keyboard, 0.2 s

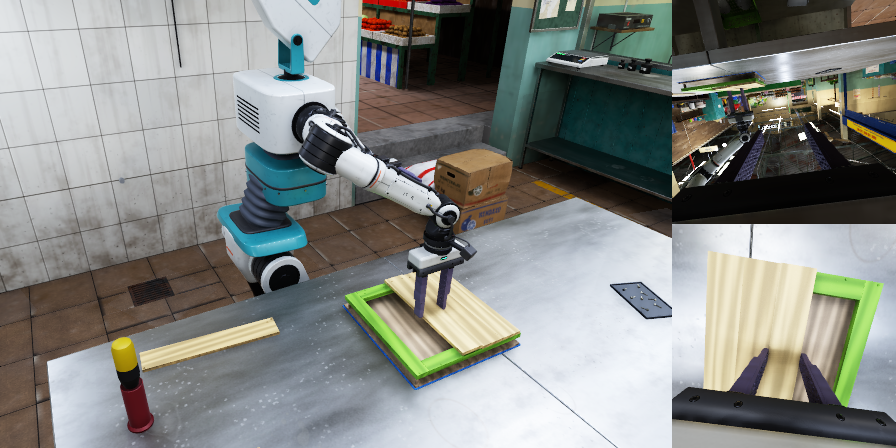R 240 739 959, 0 100 -1, -88 0 -48, 57. L 238 632 1452, 50 0 -87, 87 0 50, 76. Base. Camera 1555, 1 47 88, 100 -2 0

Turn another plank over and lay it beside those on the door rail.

R> z15
